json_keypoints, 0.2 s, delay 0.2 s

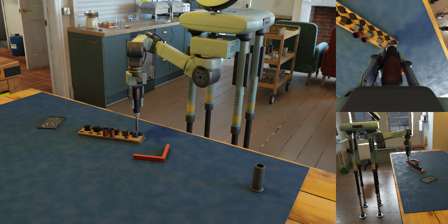R 552 -189 178, 0 1 -100, -76 65 1, 30. Base. Camera 1690 680 707, -79 -49 -37, -53 85 2
{"arm": {"points": [552.4, -190.6, 298.0, 571.1, -205.7, 177.9, 533.1, -173.1, 178.3]}, "base": [0.0, 0.0, 0.000]}

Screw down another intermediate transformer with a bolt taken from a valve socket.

{"arm": {"points": [552.4, -190.7, 296.7, 562.0, -193.4, 176.7, 543.1, -185.0, 176.7]}}
